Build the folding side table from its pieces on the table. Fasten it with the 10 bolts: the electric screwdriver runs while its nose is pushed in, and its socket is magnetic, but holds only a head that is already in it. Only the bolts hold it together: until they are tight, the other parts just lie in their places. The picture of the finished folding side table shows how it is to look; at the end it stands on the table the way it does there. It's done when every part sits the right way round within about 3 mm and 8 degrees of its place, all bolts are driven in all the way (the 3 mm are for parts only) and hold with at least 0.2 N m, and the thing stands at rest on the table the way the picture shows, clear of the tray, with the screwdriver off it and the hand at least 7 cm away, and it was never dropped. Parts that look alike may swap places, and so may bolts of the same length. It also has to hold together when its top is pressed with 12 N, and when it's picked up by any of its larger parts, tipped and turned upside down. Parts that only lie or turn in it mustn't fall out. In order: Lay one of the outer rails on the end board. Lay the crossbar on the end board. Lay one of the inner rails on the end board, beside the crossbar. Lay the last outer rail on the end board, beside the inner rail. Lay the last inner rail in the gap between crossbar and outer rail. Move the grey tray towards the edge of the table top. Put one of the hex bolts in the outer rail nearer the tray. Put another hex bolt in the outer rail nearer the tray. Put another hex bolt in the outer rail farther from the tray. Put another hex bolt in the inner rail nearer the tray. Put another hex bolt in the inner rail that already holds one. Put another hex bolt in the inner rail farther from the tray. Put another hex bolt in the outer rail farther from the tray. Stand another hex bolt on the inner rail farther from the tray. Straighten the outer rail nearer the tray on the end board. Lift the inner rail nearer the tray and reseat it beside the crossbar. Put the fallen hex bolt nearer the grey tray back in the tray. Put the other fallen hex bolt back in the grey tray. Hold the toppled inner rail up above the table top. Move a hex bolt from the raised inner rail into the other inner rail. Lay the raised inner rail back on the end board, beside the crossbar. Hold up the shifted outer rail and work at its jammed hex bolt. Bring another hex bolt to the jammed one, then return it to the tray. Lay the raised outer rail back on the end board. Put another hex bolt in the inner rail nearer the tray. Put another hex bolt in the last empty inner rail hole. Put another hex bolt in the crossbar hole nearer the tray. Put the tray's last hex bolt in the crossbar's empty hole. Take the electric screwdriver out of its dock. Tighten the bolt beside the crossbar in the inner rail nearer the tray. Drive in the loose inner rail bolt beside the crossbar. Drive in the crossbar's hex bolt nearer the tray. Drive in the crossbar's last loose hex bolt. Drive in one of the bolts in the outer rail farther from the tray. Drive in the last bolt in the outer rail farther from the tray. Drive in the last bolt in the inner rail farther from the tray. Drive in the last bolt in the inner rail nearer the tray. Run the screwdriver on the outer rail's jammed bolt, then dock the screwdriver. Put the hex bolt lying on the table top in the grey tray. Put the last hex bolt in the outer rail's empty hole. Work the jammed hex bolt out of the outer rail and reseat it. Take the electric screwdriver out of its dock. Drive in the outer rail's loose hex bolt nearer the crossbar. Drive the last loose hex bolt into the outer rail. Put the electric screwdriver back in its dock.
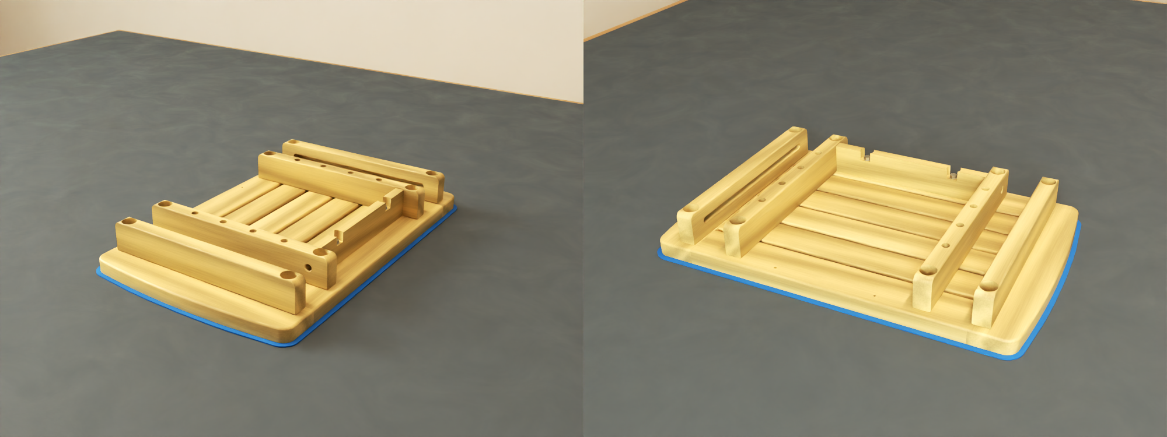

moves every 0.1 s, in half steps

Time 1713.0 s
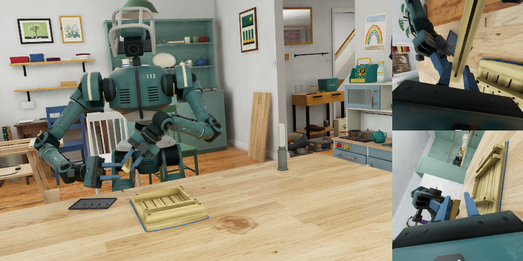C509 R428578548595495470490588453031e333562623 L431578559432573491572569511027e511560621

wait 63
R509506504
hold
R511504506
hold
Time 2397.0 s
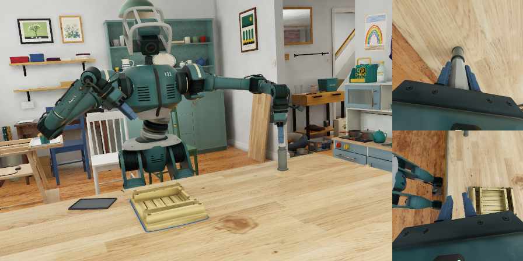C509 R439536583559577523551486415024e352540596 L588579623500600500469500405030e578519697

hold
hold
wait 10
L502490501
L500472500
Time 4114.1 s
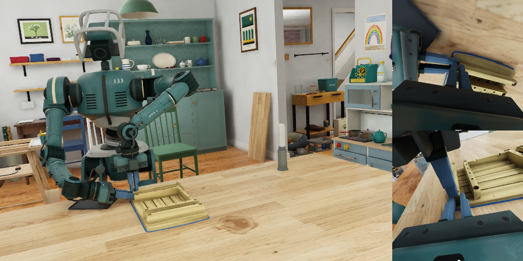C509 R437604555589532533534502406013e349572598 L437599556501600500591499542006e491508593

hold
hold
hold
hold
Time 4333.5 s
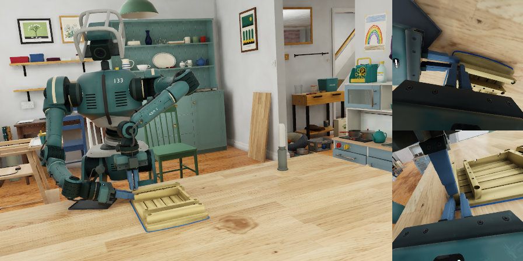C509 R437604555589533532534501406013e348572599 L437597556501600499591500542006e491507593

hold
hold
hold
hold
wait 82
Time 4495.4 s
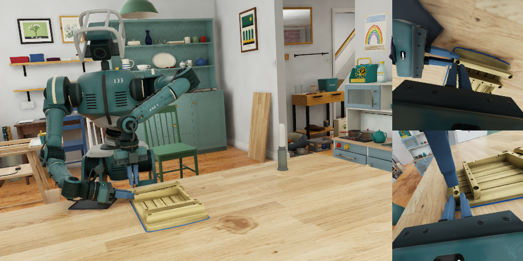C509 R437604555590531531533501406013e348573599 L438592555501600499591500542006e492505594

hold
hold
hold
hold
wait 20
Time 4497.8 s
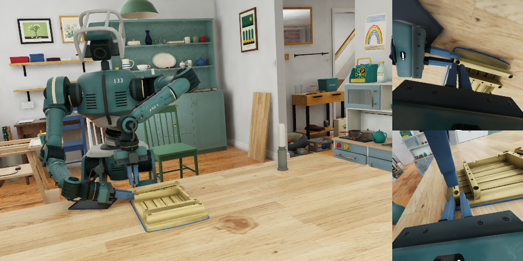C509 R437604555590531532534501406013e348572599 L438592555501600499591500542006e492505594

hold
hold
hold
hold
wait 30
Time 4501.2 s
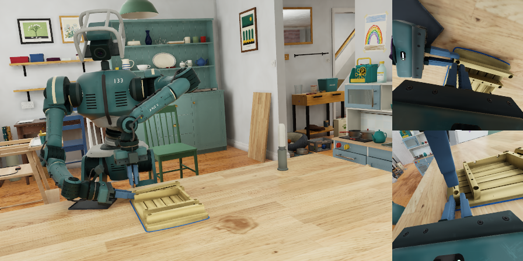C509 R437604555590531532534501406013e348572599 L438592555501600499591500542006e492505594

hold
hold
hold
hold
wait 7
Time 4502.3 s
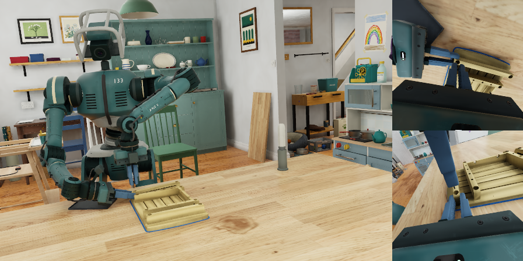C509 R437604555590531532534501406013e348572599 L438592555501600499591500542006e492505594

hold
hold
hold
hold
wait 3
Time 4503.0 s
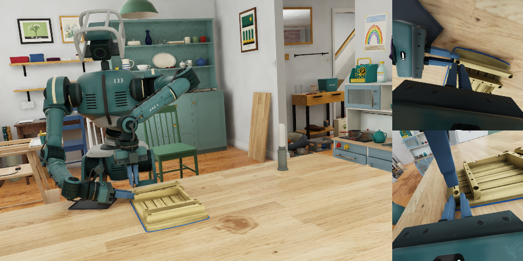C509 R437604555590531532534501406013e348572599 L438592555501600499591500542006e492505594

hold
hold
hold
hold
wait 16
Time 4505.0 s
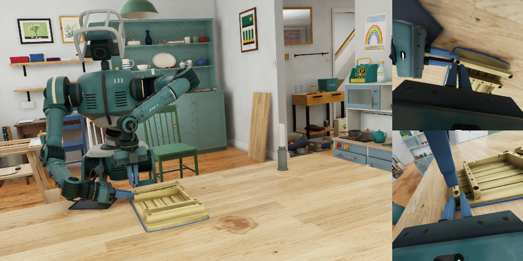C509 R437604555590531532534501406013e348572599 L438592555501600499591500542006e492505594

hold
hold
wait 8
R500500500
hold
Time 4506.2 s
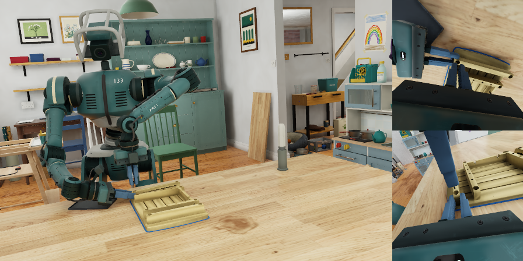C509 R437604555590531532534501406013e348572599 L438592555501600499591500542006e492505594

R500500500501500498500
hold
R500500500501500498500
hold
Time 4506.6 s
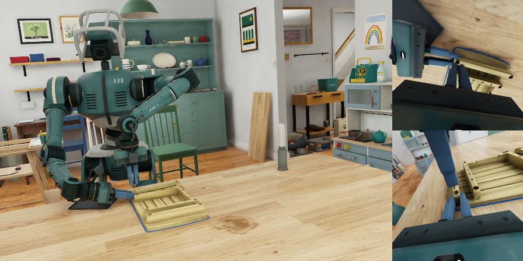C509 R437604555590530532534501406013e349572599 L438592555501600499591500542006e492505594

R500498500501500498500
hold
R500498500500500497500
hold
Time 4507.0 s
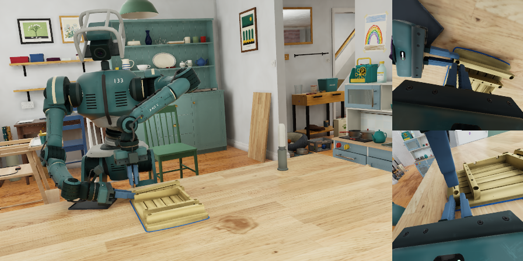C509 R437603555590529532534501406013e349572599 L438592555501600499591500542006e492505594

hold
R500500500
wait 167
R500500500501502498500
hold
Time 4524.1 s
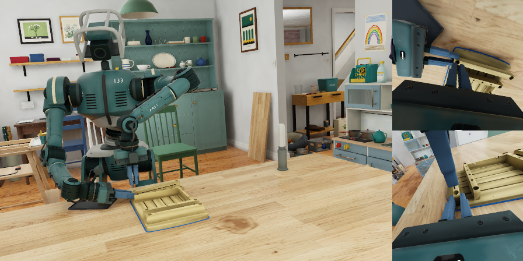C509 R437603555590528532533501406013e349572599 L438592555501600499591500542006e492505594

hold
hold
R500500500500502500500
hold
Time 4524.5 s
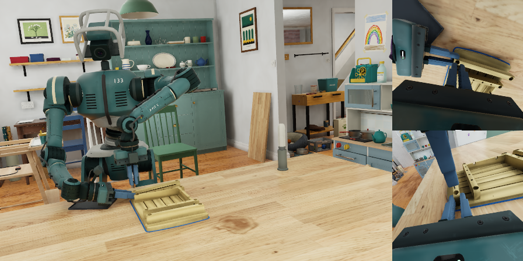C509 R437603555591528531532501405013e348573600 L438592555501600499591500542006e492505594

hold
hold
R501500498500502500500
hold
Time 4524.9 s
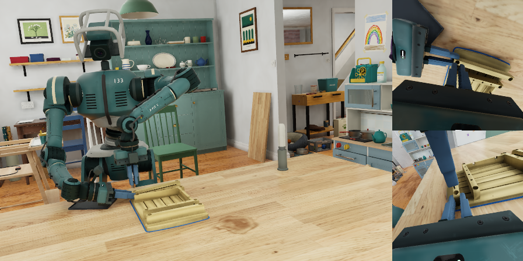C509 R437603555591528530531501405013e348573600 L438592555501600499591500542006e492505594

hold
hold
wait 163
R499500502
R499500502499500502500
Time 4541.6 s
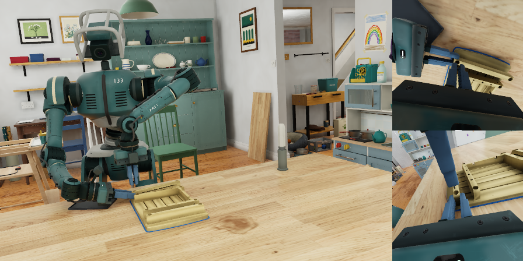C509 R437603555591528530531501405013e348573600 L438592555501600499591500542006e492505594

R500500500
hold
hold
hold
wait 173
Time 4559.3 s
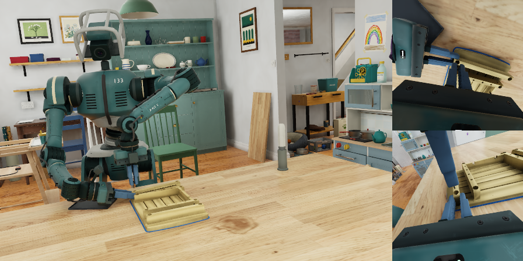C509 R437603555591529530531501405013e348573600 L438592555501600499591500542006e492505594

R500500500500498500500
hold
hold
hold
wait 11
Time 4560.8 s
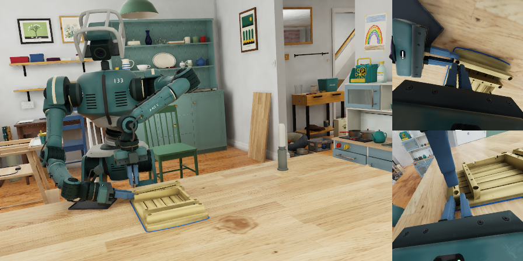C509 R437603555591529531532501405013e348573600 L438592555501600499591500542006e492505594

R500500500500500503500
hold
hold
hold
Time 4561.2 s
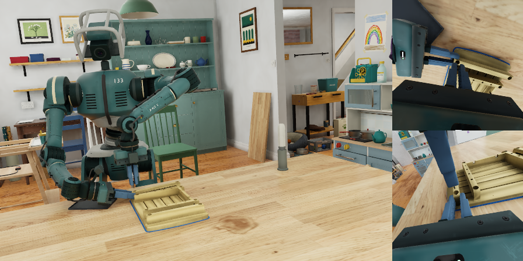C509 R437603555590530531532501405013e348573600 L438592555501600499591500542006e492505594

R500500500499500502500
hold
hold
hold
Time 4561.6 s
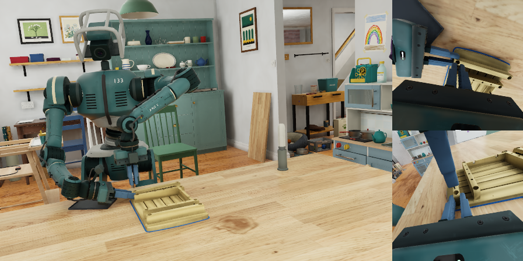C509 R437603555590531531532501405013e348573600 L438592555501600499591500542006e492505594

R502500501
R502500501499500502500
hold
hold
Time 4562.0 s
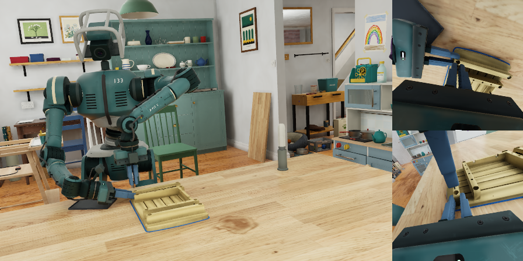C509 R437603555590532530532501405013e348573600 L438592555501600499591500542006e492505594

hold
hold
hold
R500500500
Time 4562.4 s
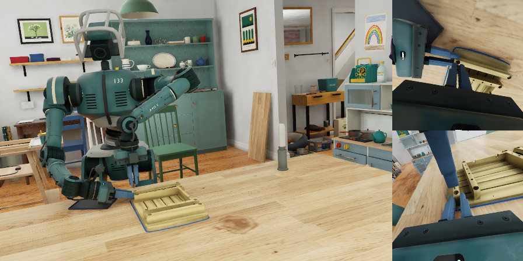C509 R437603555590532530532501405013e348573600 L438592555501600499591500542006e492505594

hold
hold
hold
hold
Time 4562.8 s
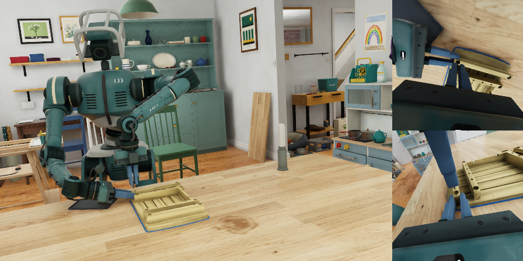C509 R437604555590532531532501405013e348573600 L438592555501600499591500542006e492505594

hold
hold
hold
hold
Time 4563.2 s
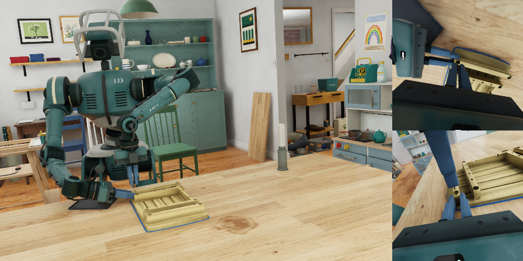C509 R437603555590532531532501405013e348573600 L438592555501600499591500542006e492505594

hold
hold
hold
hold
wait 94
